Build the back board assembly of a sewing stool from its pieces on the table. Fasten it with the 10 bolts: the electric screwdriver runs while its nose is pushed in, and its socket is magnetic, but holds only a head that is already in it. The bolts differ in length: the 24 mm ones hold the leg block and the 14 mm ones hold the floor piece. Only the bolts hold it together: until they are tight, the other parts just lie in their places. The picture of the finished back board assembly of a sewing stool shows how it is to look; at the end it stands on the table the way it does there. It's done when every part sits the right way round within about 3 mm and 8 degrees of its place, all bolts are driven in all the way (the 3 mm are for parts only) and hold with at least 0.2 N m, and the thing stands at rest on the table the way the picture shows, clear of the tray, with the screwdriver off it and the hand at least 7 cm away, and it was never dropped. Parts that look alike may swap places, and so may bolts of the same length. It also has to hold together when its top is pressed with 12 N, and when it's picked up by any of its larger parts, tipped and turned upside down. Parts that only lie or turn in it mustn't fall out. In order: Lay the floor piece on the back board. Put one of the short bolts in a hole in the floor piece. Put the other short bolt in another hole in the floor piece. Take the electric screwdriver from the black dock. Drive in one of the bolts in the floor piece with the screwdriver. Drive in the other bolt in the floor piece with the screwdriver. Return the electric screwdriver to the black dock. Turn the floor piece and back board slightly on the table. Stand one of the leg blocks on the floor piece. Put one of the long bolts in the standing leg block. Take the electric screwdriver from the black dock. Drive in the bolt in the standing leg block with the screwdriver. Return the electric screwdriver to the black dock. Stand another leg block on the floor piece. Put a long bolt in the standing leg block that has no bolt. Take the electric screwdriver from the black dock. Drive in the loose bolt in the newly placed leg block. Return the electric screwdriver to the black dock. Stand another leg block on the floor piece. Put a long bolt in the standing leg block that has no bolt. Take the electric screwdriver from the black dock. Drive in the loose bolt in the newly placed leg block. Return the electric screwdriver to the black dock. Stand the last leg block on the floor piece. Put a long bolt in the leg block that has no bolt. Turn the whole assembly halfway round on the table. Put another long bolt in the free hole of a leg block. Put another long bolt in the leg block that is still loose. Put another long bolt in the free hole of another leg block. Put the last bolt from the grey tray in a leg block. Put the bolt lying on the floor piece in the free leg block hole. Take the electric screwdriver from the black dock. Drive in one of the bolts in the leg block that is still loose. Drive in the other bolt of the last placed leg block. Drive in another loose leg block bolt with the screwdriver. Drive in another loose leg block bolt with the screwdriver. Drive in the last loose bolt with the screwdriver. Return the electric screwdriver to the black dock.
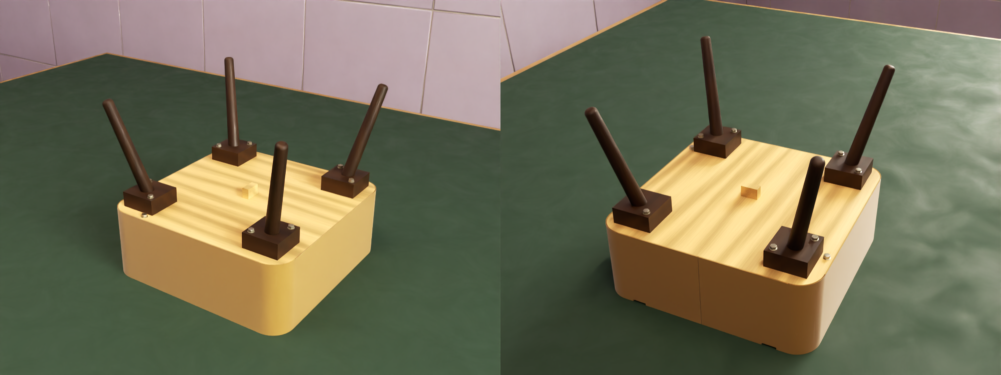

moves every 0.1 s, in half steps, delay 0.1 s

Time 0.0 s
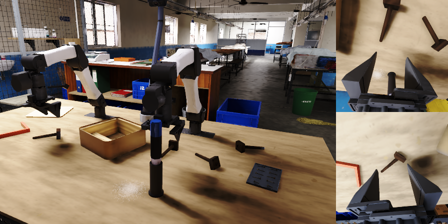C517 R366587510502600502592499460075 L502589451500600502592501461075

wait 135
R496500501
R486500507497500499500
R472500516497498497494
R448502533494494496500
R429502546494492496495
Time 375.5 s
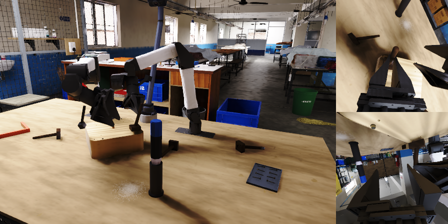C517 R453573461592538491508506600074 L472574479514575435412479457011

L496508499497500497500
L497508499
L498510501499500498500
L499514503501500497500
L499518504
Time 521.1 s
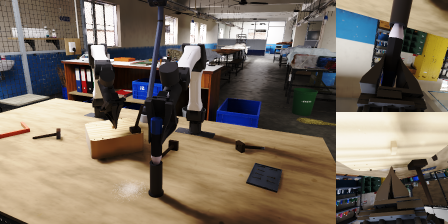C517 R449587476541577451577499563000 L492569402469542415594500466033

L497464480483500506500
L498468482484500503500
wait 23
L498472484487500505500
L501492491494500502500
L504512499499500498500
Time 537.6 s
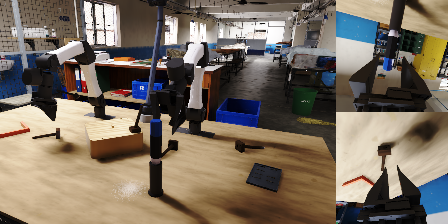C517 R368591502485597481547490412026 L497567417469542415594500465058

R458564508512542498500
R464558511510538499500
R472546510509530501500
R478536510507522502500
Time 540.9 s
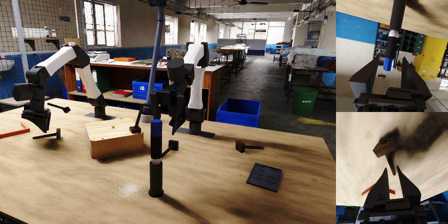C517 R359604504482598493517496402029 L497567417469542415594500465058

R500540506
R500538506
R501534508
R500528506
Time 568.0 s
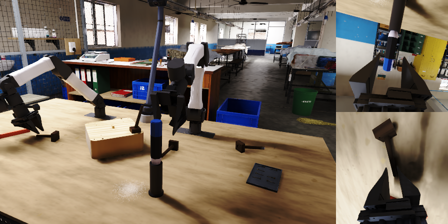C517 R351607506533594502469513406024 L498567417469542415594500466058

R505532502
R503526503
R503520501
R503516501
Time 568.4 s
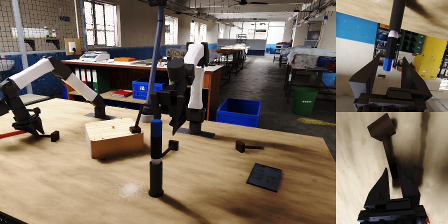C517 R352610507533594502469513406024 L498567417469542415594500466058

hold
hold
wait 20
R503512503501500496475
hold
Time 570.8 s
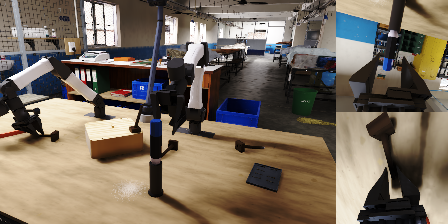C517 R351611507533594502469513406024 L498567417469542415594500466058

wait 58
R503512501
hold
hold
hold
hold
hold
hold
hold
hold
R503510501 L502498506502500499505
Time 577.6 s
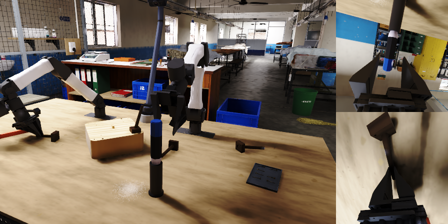C517 R352611507534594502469513406010 L498567417469542415594500466058

R502498499499500498500 L491490510500504500500
R499480496497500499500 L477478514498510501509
R501460496496500499500 L453466523499518503500
R504446492 L431458533499526504500
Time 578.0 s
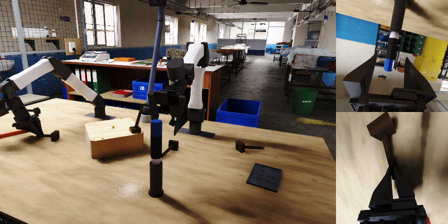C517 R352610507534594502469514406010 L495567419466543416593501463072

R505442490493494505500 L413454543499532504500
R505440483490490508500 L406458552499538504500
R507446472486482514500 L402472558502542506500
R511456460479476518500 L401490563506544504500
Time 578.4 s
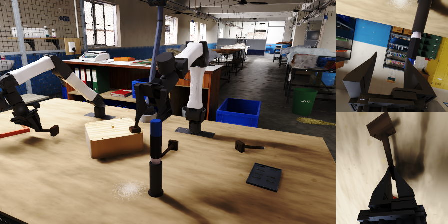C517 R353603505533594502472511405010 L480563427449544426583504445072

R519464453475470519500 L404498566506544504500
R522468450473466520500 L411502567504542505500
R524468447474466522500 L418514569506542504500
R524466447474466522500 L424528572506542504500
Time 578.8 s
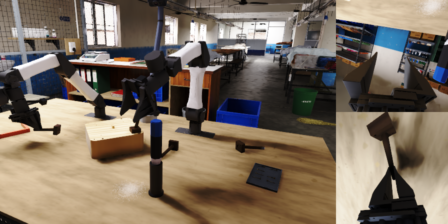C517 R357599497524597494490496401010 L464562439430544444566509425072

R525460445472466523500 L432544571508542504500
R527458446471466521500 L445556566508540504500
R529456445471466521500 L462556554507534502500
R530456447472466523500 L475548538504524501500
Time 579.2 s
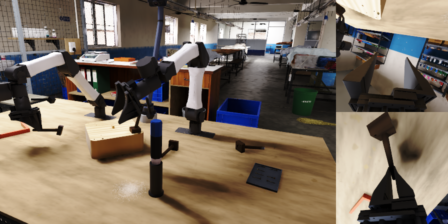C517 R363595487514597482515480403010 L451569452416543467543515411072

R532454446472466523500 L487532524503514501500
R535454449471468521500 L492520513500508500500
R538452451471468519500
R540452452469468520500
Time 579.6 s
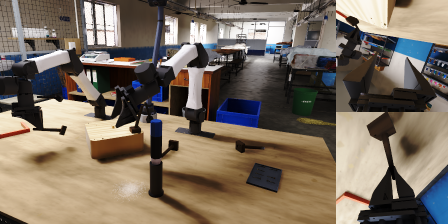C517 R369591479509596472534470411010 L450572454415543471539515409072

R545452452469466521500
R548452455471466521500
R553452458473468520500
R553450458473468518500
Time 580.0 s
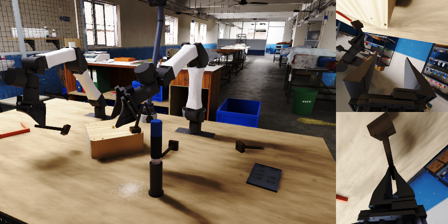C517 R378583469506590456558461428010 L450572455415543471538515409072

R555446457471468519500
R556442459469468520500
R560434460467468520500
R563430461467470520500
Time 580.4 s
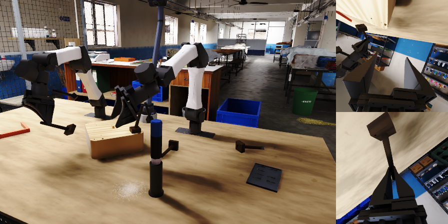C517 R387577463507583445573458446010 L450572455415543471538515409072

R562430465468470518500
R562430465468472518500
R561432470468472518500
R566436477466472518500
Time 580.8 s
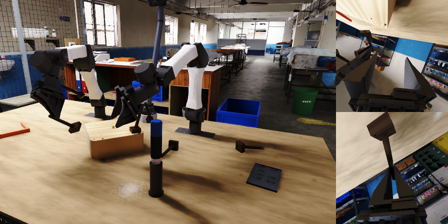C517 R399569457510574434585460467010 L450572455415543471538515409072

R567442487466472516500
R568454495466472516500
R566468500466472516500
R565478505466472516500
